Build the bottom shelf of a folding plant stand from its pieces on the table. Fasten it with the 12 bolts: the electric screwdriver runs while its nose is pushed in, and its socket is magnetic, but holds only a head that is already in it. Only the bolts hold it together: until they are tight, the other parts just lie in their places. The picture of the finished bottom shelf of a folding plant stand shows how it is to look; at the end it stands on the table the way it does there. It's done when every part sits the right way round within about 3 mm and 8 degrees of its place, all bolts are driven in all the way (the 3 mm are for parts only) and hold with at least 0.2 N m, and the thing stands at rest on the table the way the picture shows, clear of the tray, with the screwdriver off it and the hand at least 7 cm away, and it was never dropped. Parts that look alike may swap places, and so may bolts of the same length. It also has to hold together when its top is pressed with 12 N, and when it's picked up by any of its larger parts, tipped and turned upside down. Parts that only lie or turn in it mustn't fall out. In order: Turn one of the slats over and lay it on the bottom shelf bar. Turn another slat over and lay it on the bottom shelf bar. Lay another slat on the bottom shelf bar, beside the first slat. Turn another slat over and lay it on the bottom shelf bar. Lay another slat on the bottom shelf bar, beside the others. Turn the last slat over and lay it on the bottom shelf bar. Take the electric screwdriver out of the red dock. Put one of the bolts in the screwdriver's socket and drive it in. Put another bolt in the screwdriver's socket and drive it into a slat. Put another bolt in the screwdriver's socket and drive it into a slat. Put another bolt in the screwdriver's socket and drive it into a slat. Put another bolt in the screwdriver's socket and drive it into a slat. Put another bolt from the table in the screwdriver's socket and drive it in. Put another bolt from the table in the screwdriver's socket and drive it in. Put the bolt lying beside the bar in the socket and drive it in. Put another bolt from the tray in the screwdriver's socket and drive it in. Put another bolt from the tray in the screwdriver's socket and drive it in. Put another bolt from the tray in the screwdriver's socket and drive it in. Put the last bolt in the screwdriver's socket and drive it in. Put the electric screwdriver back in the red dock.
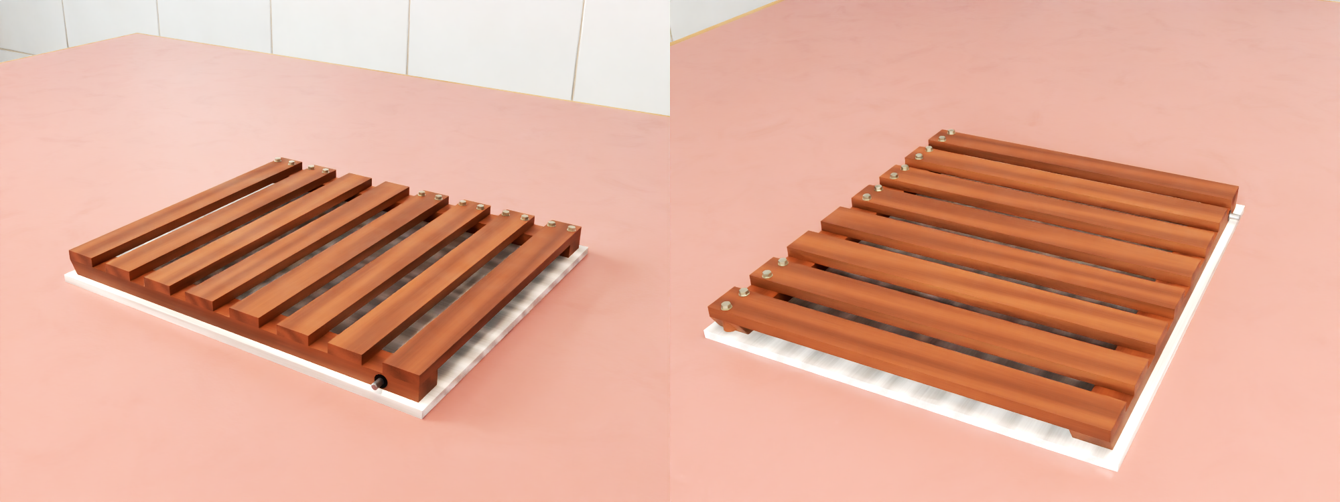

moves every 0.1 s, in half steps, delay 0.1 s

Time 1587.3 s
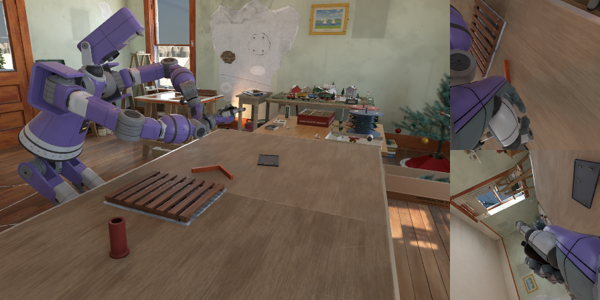C516 R507551603527426562586548519000t567595579i521534577m505529563r489528559e415564525 L480590615566571524520453586002t517466607i518440609m506457571r490459563e424521686

R524476478 L492490497m500500502r500501502
R531466468498500500500 L488486497
R516472451492504493500 L484482497
R489490435483508487500 L480478494m500499501
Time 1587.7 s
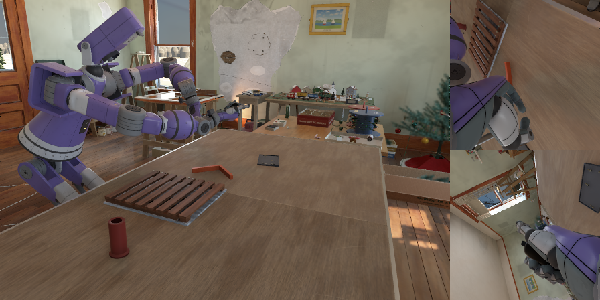C516 R512546597527427563587547518000t567595579i521534577m505529563r489528559e417559524 L478588614566571524520453586002t517466607i518440608m507457573r490460566e423520686

R466506419477510482500 L481474492
R455512412476510478500e460500415 L486472495e494480500
R451514412474510476500 L498468498
R452514416474510476500 L510462501e498500502
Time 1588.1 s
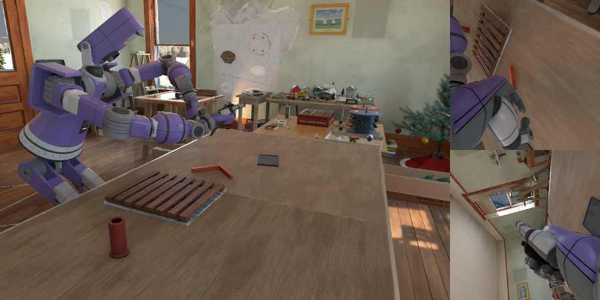C516 R505548580522434572593536504000t567595579i521534577m505529563r489528559e411559510 L475582613566571524520453586003t517466607i518440608m507457574r490460566e422517687

R452514418474510476500 L518460505
R452516420476510478500 L519464508
R450514416476512476500e448488442 L516466505
R452514414474512476500 L512472503
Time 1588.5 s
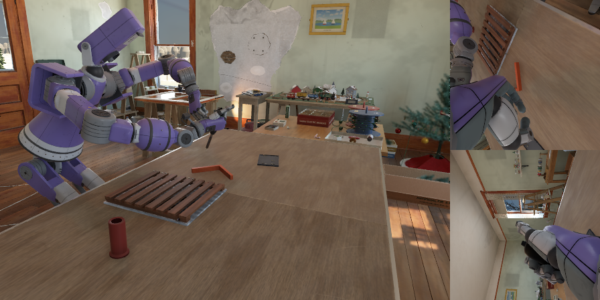C516 R494551563519446582598520491000t567595579i521534577m505529563r489528559e400558494 L478574614566572524520453586003t517466607i518440608m507457574r490460566e421516687

R452512416474510476500 L508480505
R450512416474510476500 L506486502
R454514424476508478500
R461518437479508482500
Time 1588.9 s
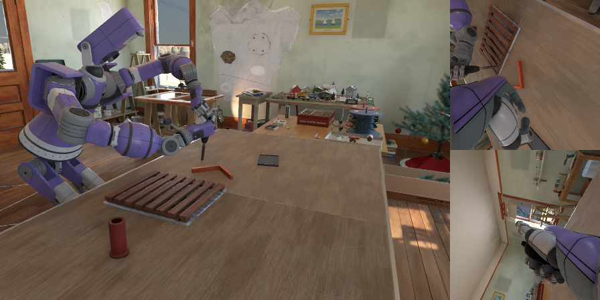C516 R484555545518459589598500480000t567595579i521534577m505529563r489528559e388555483 L480570615566571524520453586003t517466607i518440608m507457574r490460566e421515687

R471526454485506487500 L500500502
R482536471491502491500
R493536487494500496500
R498532498e508508507
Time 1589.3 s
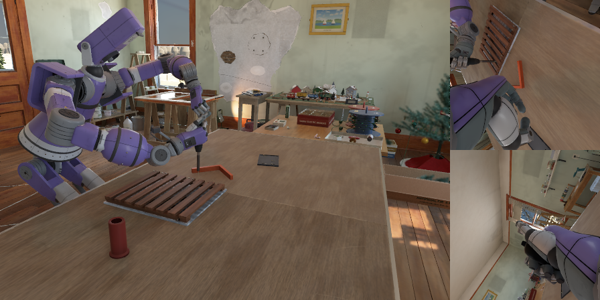C516 R479561536518466592597489477000t567595579i521534577m505529563r489528559e381556479 L480570615566571524520453586003t517466607i518440608m507457574r490460566e421515687

R500522502
R500508502 L500500500
hold
hold
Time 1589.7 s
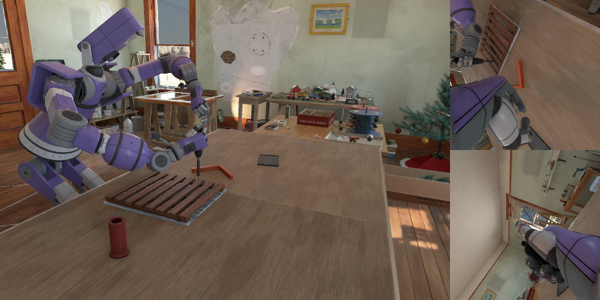C516 R478565536518466592597489477000t567595579i521534577m505529563r489528559e382557480 L480570615566571524520453586003t517466607i518440608m507457574r490460566e421514687

hold
hold
hold
hold
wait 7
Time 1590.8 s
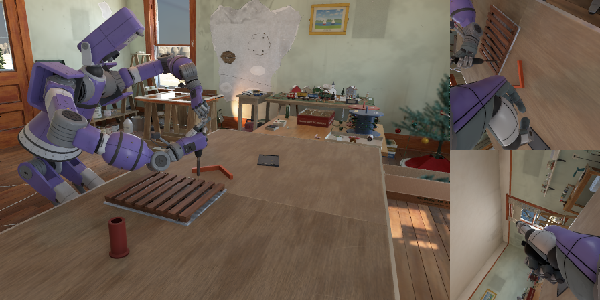C516 R478565536518466592597489477000t567595579i521534577m505529563r489528559e382557480 L480570615566571524520453586003t517466607i518440608m507457574r490460566e421514687

hold
hold
hold
hold
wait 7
